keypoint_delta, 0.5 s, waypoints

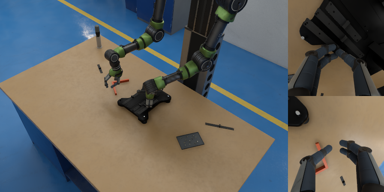R -217 1227 1311, -41 90 -16, -89 -43 -13, 18, tips 0 -18 145, 12 17 146, -12 17 146. L 55 1259 1163, -3 100 -3, 10 3 99, 0, tips 0 8 145, 12 -8 146, -12 -1 144. Base. Camera 1330, 1 71 70, 100 -2 0

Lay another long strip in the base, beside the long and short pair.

R500500500504502501496498499t500500500i500501500m500500500 L501513501498500498498500498t500491496i500514494m500503499 B500500500
